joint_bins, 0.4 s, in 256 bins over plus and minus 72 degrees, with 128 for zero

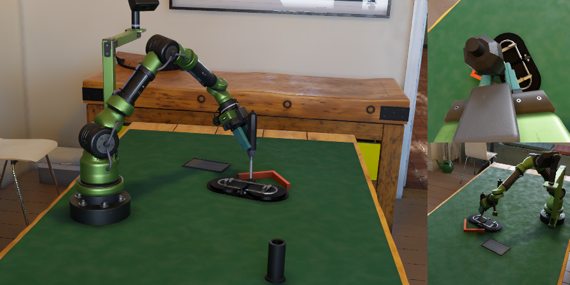R joints -42 37 17 88 -78 80 94, 396 315 896, 54 -33 -77, -54 -84 -2, 28. Camera 495 -1532 1449, -11 95 -29, 99 12 3

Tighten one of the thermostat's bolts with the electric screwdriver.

118 144 120 103 123 151 101 0
